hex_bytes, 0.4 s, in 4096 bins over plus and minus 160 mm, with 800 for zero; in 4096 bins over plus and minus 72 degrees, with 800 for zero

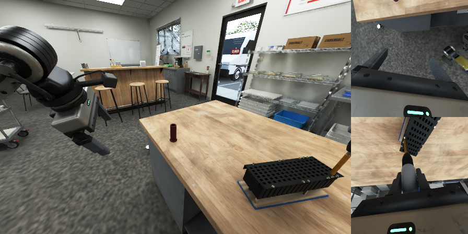R 524 179 267, 30 91 30, -71 0 71, 35. L -197 187 274, 10 91 41, 31 36 -88, 108. Base. Camera 476, 0 45 89, 100 0 0

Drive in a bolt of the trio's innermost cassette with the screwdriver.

7DB75F82879181D832C6D80080080080080080004A800800800
